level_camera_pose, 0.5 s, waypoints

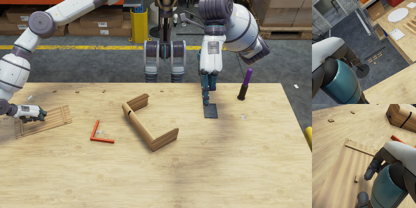R -661 1218 1006, -6 98 17, 97 2 26, 16, tips 24 30 135, 26 80 134, 9 54 91. L 163 642 680, 0 100 0, -1 0 100, 83, tips 21 14 152, 22 -125 154, 8 -54 93. Base. Camera 1260, 1 73 68, 100 -1 0
R335805502494598517597502526016t500500500i500500500m500500500 L541661420500600500499500600083t500500500i500500500m500500500 B500500500

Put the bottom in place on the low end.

R335806501493598516597502525015t500503498i499503502m500500502 L541661420500600500499500600084i500496498
